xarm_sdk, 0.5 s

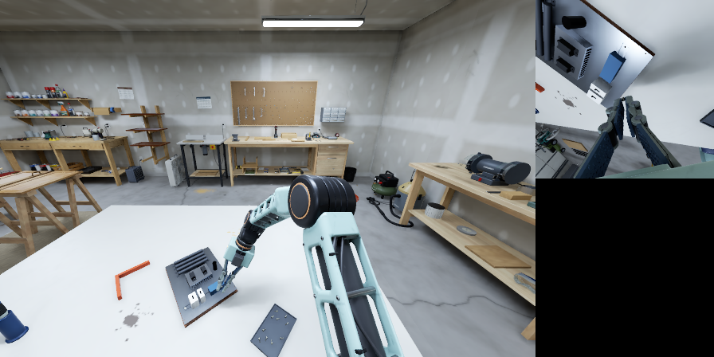R 482 303 100, -20 44 -87, -7 -90 -44, 6. Base. Camera 13 135 719, 93 0 -37, 0 -100 0
arm.set_servo_cartesian([481.9, 303.1, 100.4, -153.3, 12.0, 1.5])
arm.set_gripper_position(37)
base.move(0.0, 0.0, 0.0)

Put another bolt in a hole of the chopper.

arm.set_servo_cartesian([504.6, 357.2, 97.8, -162.5, 1.0, 15.6])
arm.set_gripper_position(30)
